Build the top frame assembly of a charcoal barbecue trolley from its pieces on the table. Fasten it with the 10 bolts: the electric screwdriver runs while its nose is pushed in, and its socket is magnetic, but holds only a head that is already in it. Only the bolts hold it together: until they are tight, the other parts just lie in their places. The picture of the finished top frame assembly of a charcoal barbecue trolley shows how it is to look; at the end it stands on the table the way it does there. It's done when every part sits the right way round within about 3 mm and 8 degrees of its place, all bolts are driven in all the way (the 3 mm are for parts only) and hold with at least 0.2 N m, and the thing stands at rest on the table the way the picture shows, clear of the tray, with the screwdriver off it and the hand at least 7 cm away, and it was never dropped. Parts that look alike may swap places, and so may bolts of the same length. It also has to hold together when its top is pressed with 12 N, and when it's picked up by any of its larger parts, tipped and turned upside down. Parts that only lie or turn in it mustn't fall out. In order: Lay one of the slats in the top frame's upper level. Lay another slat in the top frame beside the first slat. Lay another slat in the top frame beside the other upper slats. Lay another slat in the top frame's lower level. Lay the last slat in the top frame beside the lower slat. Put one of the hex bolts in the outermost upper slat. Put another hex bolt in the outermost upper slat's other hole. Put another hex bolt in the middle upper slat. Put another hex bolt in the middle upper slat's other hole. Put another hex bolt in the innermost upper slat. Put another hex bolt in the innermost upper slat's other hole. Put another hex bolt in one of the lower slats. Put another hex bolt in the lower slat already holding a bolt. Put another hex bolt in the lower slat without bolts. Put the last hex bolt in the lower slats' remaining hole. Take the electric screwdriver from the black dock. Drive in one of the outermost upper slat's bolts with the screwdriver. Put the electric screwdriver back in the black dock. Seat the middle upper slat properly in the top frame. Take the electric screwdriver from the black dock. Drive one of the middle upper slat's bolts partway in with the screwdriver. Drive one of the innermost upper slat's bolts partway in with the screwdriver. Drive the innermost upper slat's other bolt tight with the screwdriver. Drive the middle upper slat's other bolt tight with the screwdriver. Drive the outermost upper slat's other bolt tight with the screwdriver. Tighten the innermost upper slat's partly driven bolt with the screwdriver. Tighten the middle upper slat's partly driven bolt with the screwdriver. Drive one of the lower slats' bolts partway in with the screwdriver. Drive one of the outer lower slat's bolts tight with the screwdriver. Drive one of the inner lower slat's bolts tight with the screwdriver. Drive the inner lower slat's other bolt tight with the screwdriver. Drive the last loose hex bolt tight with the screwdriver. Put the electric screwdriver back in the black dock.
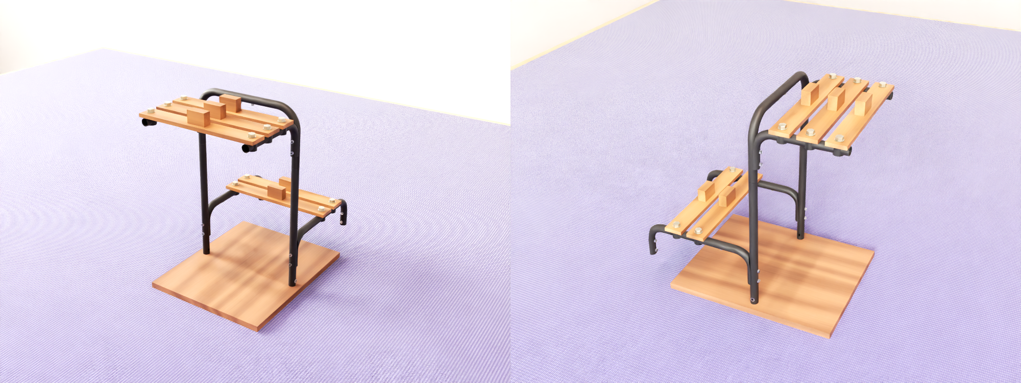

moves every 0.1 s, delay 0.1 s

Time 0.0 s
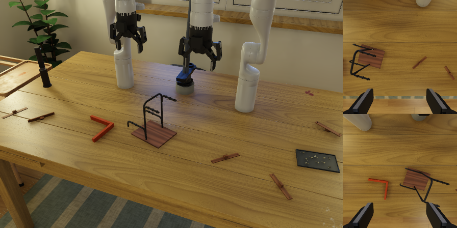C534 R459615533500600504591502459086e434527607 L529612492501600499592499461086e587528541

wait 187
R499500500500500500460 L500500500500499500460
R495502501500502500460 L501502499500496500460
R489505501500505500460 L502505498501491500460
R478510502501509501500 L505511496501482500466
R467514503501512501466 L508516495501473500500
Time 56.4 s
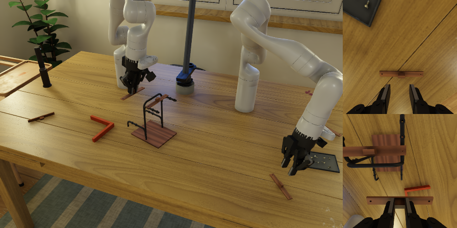C534 R467645511488599512433501426017e458542570 L603681434480598493526498403034e563566484

R548495486500499500500
R541499488
R533504490
R519509494499500499500
R507512498
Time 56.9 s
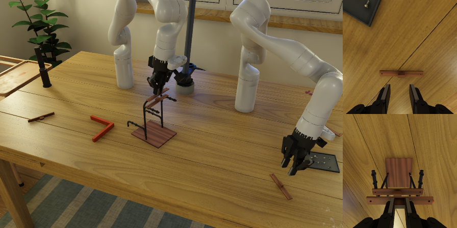C534 R491643504488598512434501425017e470551562 L603681434480598493526498403034e563566484

R501508499
hold
hold
R499500500
hold
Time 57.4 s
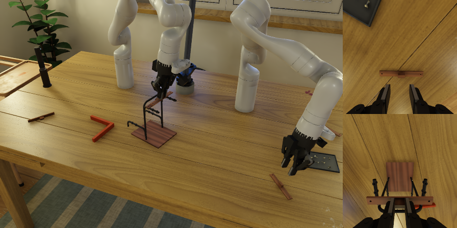C534 R493647504488599511434501425017e471552562 L603681434480598493526498403034e563566484

hold
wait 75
R500503500 L500502500500500500503
R500508501 L499506499
R499512501 L498512498e498510493
R500512500500500499500 L496518497500501501495
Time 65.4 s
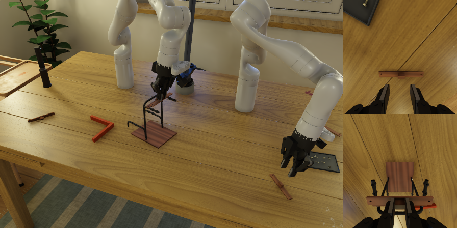C534 R493648504488599511434501425017e471552561 L603682434480598493526498403037e563566484

R500508500 L495521496
R500504500 L496519497500501500500
L496515498
L498513498
L497513500
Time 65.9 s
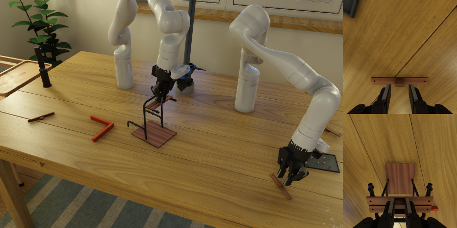C534 R493652504489599511434501425017e471552561 L601692432479598494524499403032e562572479

L498510500
L499507500
L500504500
hold
hold
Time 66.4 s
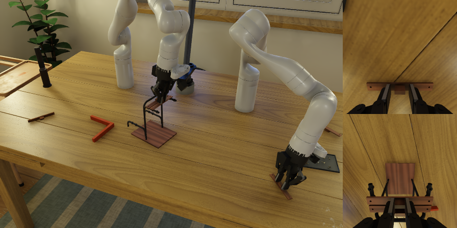C534 R492652504489599511434501425017e471552561 L600696432479598494524499403032e562575478

L500500500500500500468
hold
hold
hold
hold
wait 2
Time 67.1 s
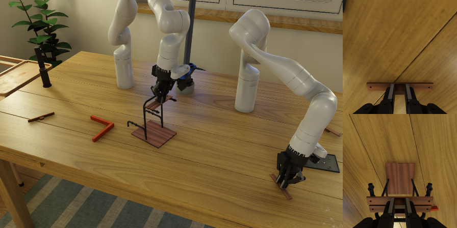C534 R493652504489599511434501425017e471552561 L600696432479598494524499403017e562575478

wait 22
R500501499
R500502499
hold
R499501500
hold
hold
hold
R500501500
hold
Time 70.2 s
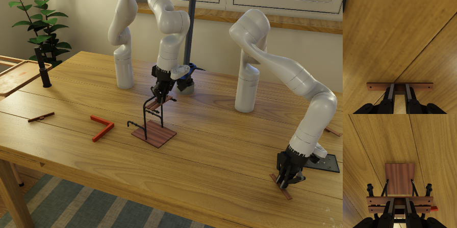C534 R492652504489599511434501425017e471552561 L600696432479598494524499403017e562575478

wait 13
R500501500500500500515
R500501500500500500508
hold
hold
hold
hold
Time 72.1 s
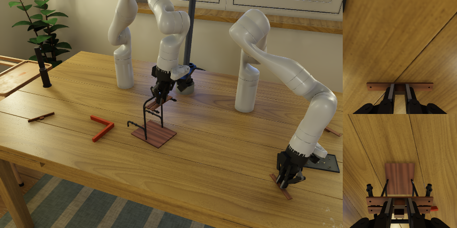C534 R492652504489599511434501425025e471552561 L600696432479598494524499403017e562575478

hold
hold
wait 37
R500499500 L500498500
R501494500 L499493500
R500487500500501500500 L498486500
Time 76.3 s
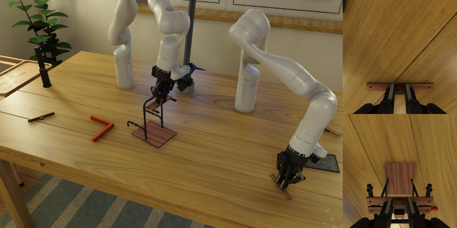C534 R492652504489599511434501425025e471552561 L600696432479598494524499403017e562575478

R492481501499504500500 L495478503500502500500e494488511
R480481505498509500500 L489473507500504500500
R464489510497514500500 L476473515500506500500
R455499515497518501509 L466477522500509499500
R449504517496520501500e480479524 L460479526500511498500
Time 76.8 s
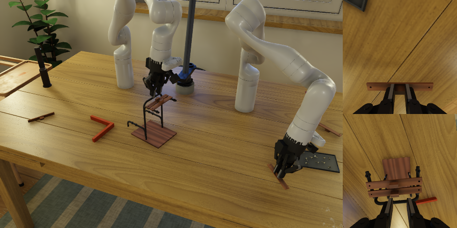C534 R485645506490599510425499434025e466547566 L595685436479598494519498402017e558567485

R450503518496519500500 L458479527501511499500e473479537
R449502518496519500500 L456480528501511499500
R450503518496520501500 L457481528501512499500
R450503517496520501500 L457481528500512499500
R450504517497519500500 L458481528500512499500
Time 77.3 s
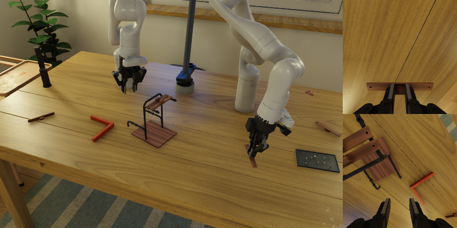C534 R458647515492600506406495466034e455537578 L572674450480598498498498400017e545554506

R450505517497519500500 L456481528501512499500e486485541
R451507518497520500500 L455481528501511500500
R451509517497520500500 L456480528501511500500
R450510517497519500500 L457480528501512500500e495489538
R450511517497519500500 L456481528501512500500
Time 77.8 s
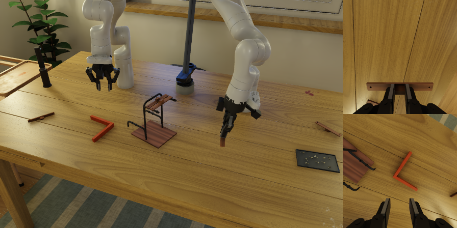C534 R434650523494600503400494499034e445532586 L550664463481598502480498402017e540545528

R449512518498519500500 L457481527500512500500
R450514517498519500500 L457481527500512500500
R452515517498519500500e489503492 L457481528501511500500
R453516517498519500500 L456481529501511501500
R452517516497519499500 L456481528501512501500e498498523
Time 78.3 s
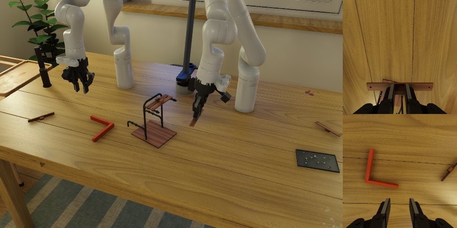C534 R404658532495600501407495538034e438532585 L524652479483598507457499410017e539540546

R452517516497519499500 L456481528501512501500
R452516516498518499500 L458483527501511500500
R452517516498518499500 L464488523501510501500
R451518516498519500500 L472495518501508501500
R453517516498519499500 L484504510
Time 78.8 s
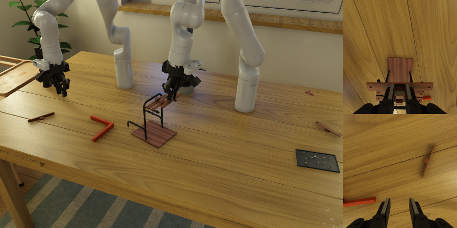C534 R381666540497600498424499565034e426537577 L502644492484598511440499420017e538540556

R457517516498517499500 L494510504
R467519512499513500500 L500508500
R481521507500508500500
R491518502
R497514501499501500500
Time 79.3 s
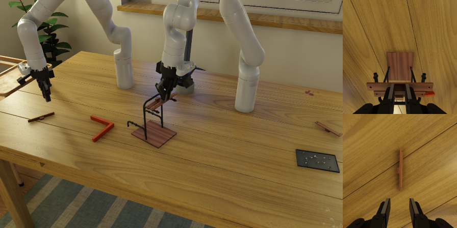C534 R359676547498600497446501584034e411544569 L496646496483598513436499423017e537541557

R500508500 L500500500
hold
hold
hold
hold
hold
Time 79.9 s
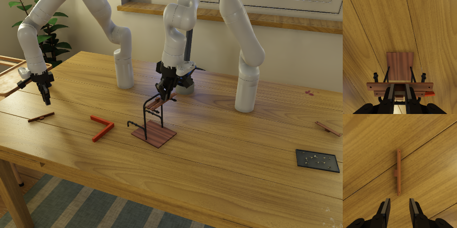C534 R358681548498600496448502585034e408545568 L496646496483598512437499423017e537541557

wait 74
R500501500501500500484 L500501500
R500506499 L500507500
R500513498501500499500e495510488 L500512500500501500500
R500520498502500498500 L501512500500501501500
R500523498502500498500 L500509499
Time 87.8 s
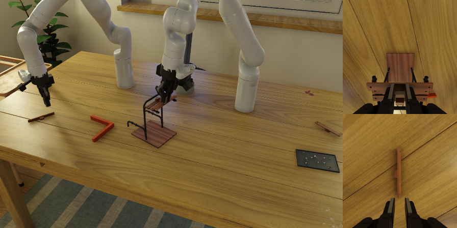C534 R357684547498600498448501585018e408547565 L496649496484598513436499423017e535542556

R500521499
R500517500 L500502501
R500514500
R501511500500500500500
R500506501
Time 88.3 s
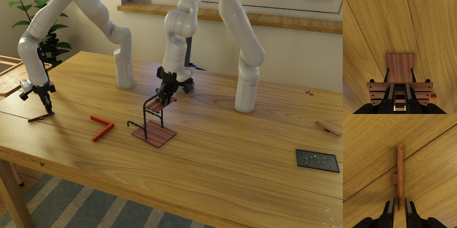C534 R357695547500600500448501585018e403554559 L496651496483598513436498423017e535542556

hold
hold
R500500500500500500482
hold
hold
hold
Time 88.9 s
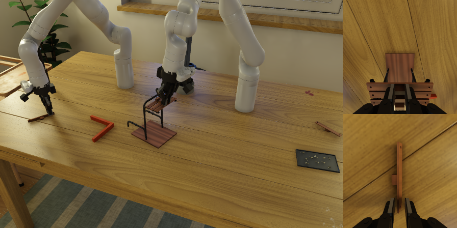C534 R357696547500600500448500585012e402555559 L496651496483598513436498423017e535542556

hold
hold
hold
hold
hold
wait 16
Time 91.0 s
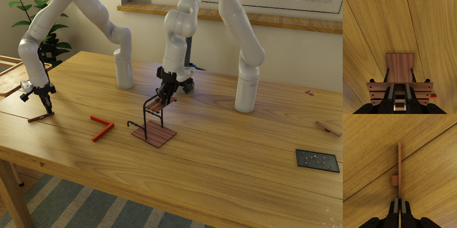C534 R357696547500600500448500585003e402555559 L496651496483598513436498423017e535542556

hold
hold
L500501500
L500502500
L500503500
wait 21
L500501500500500500514
L500501500500500500508
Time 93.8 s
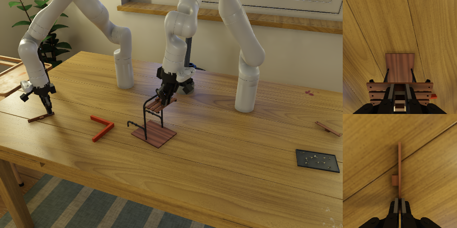C534 R357696547500600500448500585003e402555559 L496651496483598513436499423017e535542555

hold
hold
hold
hold
hold
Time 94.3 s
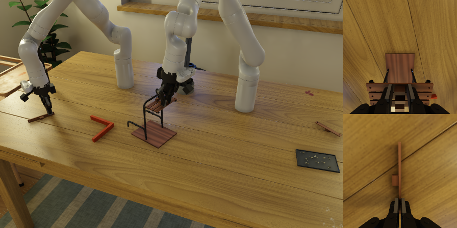C534 R357696547500600500448500585003e402555559 L496651496483598513436499423025e535542555

hold
hold
hold
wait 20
R500499500
R500495499 L501496499e499501503
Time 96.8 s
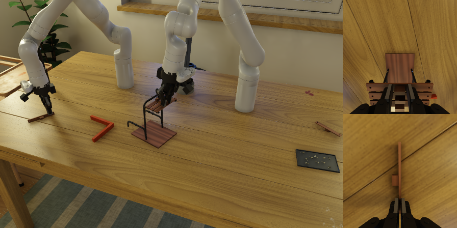C534 R357696547500600500448500585003e402555559 L496651496483598513436498423025e535542555

R501489499 L501491498
R504481496499499499500 L496483495500499503500
R510475492498498497500 L490477492501498506500
R522476484496495494500 L478479486502497511500
R534483476493492491500 L464486482503496517505
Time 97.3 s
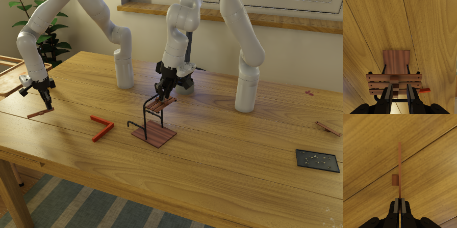C534 R361686544503600497446504584003e405550563 L493644493476596513438495422025e537541555

R541489471491490490500 L456495480503495520500
R542490470490490490500 L455499479503495521500
R543492470489490490500 L456507479503495520500e495509468
R543492470488490489500 L458514478504495520500e500510459
R542492470488490490500 L459520480504496520500e504511452
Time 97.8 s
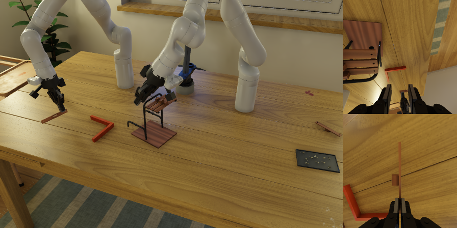C534 R383680529522596483434528570003e406545569 L471644482444582515448480417030e536543542

R542492470488490490500e494500504 L462523481504496519500e507514449
R543491470487490490500 L465523484503496517500e502518455
R545491469486491490500 L470521488502496513500
R545491468485491491500 L475519494502497509500
R545491468485491491500 L479518498501498505500
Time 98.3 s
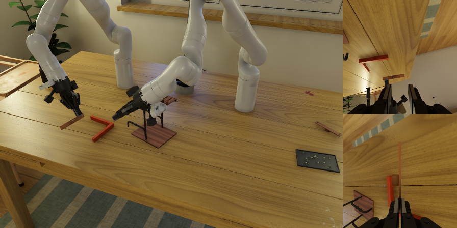C534 R403676515540586470430550551003e403545571 L454654474424563516459473413030e535552520

R545491467485492492500 L483515500500499503500
R544491467484492492500e489509493 L486510502
R542492469485493492500 L491508502
R538493472486494493500
R530494478488495495500
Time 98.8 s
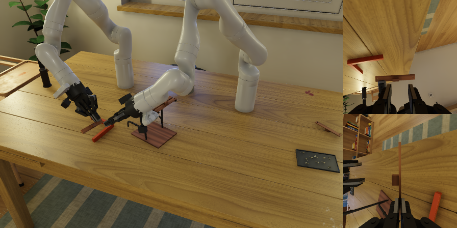C534 R429670496559568456433572521003e398549568 L445661474421559515462471412030e530558516

R520496485492497496500
R510498492495499497500
hold
hold
hold
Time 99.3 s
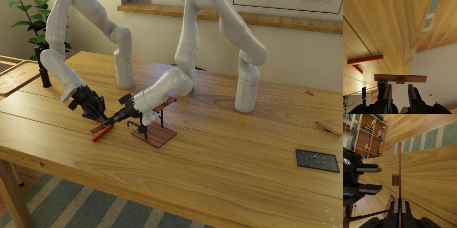C534 R437669491564560451436576510003e395553566 L445661474421559515462471412030e530558516

hold
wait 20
L499500500500500500503
L496503501500501501503
L492507501500502502497
L489510502499503503500
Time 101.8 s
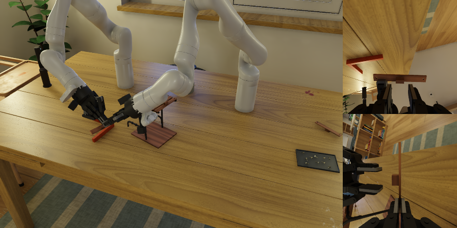C534 R437669491564560451436576510003e394553566 L445661475421559516462471412030e530559515

L488508501499502503500
L489508502
L491506502
L494503502
hold
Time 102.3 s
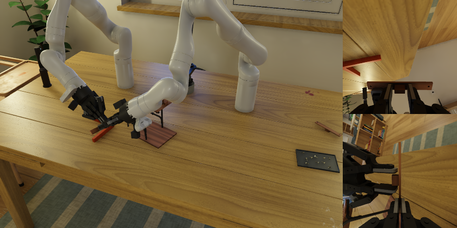C534 R437669491564560451436576510003e394553566 L439666476419556518460469414027e527564513

hold
L501500500500500500490
L500500500500500500473
hold
L500499500
hold
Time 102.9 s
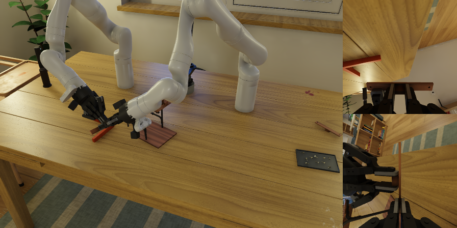C534 R437669491564560451436576510003e394553566 L439666476419556518460469414017e526564513

hold
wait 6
R501500500500500500514
R501500500500500500511
hold
hold
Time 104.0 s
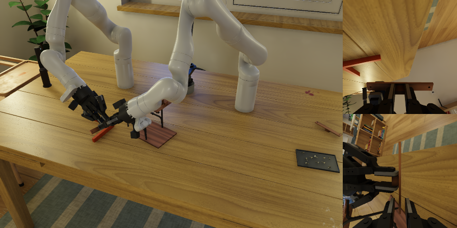C534 R437669491564560451436576510020e395553566 L438666476419556517460469414017e526564513

hold
hold
hold
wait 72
R497498502 L502501500498501500500
R494495504 L505502500495503499500
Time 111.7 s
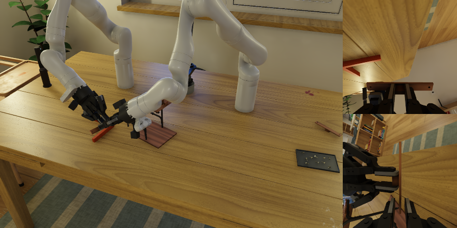C534 R437669491564560451436576510017e395553566 L439666476419556517460469414017e526564513

R487490509500499502500 L505503506489508498500
R483487514500497505500 L503502514481513496500
R477485519499494511500 L501503522474518495500
R474488524499489518500 L501502523470522494500
R472490526499484523500e533476519 L502502523471524492500
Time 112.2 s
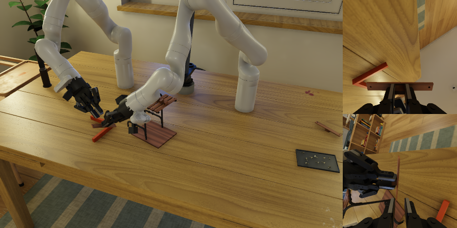C534 R428663499559566454427568505017e397547573 L440667482426566515440448439017e526560520

R474492527500481525500 L501501523474524492500
R475492527501479527500e538481514 L501501522475525492500
R472492528503477527500e544484508 L502502522476526492500e493494532
R470492529505475527500e547489503 L503502522476528491500
R469492529507473527500e546493499 L505502521477530490500
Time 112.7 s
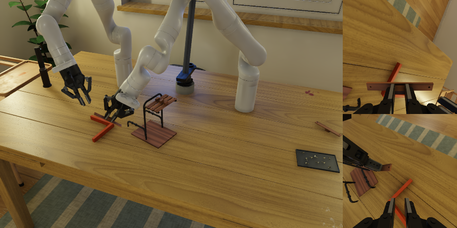C534 R413659514536589473408529473017e416536582 L439666496443582511418443502017e523554536

R472491527508473525500e541495499 L507501520478531490500
R475492526509475521500 L509502519479532490500
R479494521509479517500 L511502519481533489500
R485495514507486512500 L514502516483534488500
R491496508504492507500 L516501514484535487500
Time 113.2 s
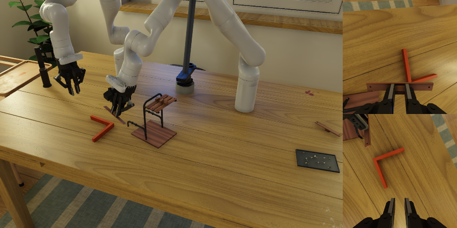C534 R400655527508600495422503437017e432533583 L443667508464593504432471568017e521553550

L519502512486535487500
L521502511488535487500e497501514
L524502509490536486500
L524503509491536485500
L524503508493536485500
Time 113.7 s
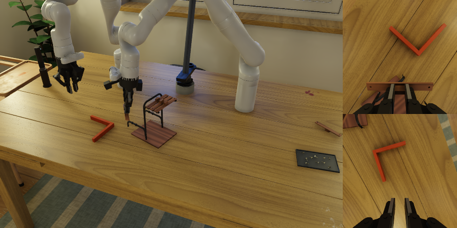C534 R398654529504600498425501434017e434533584 L453668516486599498482499598017e521552557

L524503509495536484500
L526502509496536483500
L524503508498534484500e495504506
L519507507500528486500
L514511506501520490500
